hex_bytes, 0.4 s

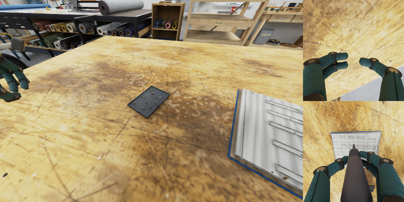R 475 26 93, 0 100 2, -55 1 -83, 21, tips 0 -19 143, 12 20 145, -12 20 146. L -371 188 217, -1 100 -2, 55 -1 -83, 23, tips 0 21 130, 12 -19 130, -12 -19 130. Base. Head 15 45. Camera 276, 0 71 71, 100 0 0

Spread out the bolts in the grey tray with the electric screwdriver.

39190E8B482E7FA53FF2480080080080080080D800800800800800800800800800D13800800800800800800800800800800800800800800
